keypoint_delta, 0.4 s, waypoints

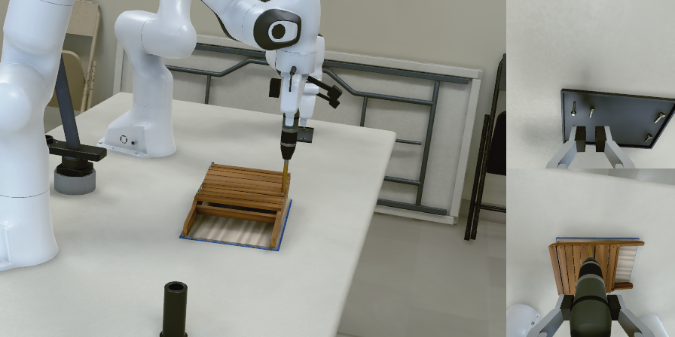R 124 499 1745, 0 100 0, -14 0 -99, 37. L 216 713 2460, 0 100 0, -1 0 -100, 10. Camera 751, 3 34 94, 100 -8 0

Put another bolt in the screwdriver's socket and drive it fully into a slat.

R499499499497500464507500534 L500500500
